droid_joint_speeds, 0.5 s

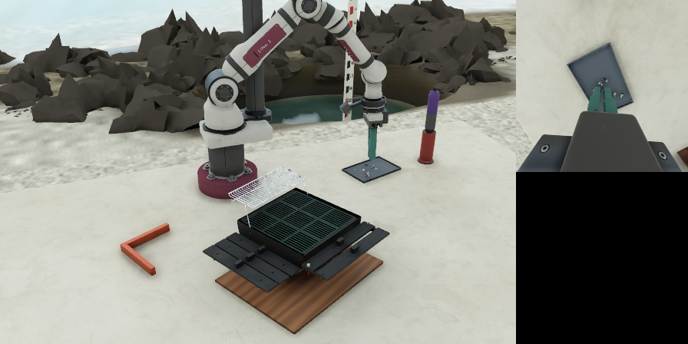R joints -84 42 100 -17 43 2, 56 423 50, 6 2 -100, 96 -26 5, 6. Camera 1349 -300 773, -85 24 -47, 29 96 -3

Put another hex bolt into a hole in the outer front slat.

[0.16, 0.26, -0.45, -0.65, 1.20, -0.92, 0.95]
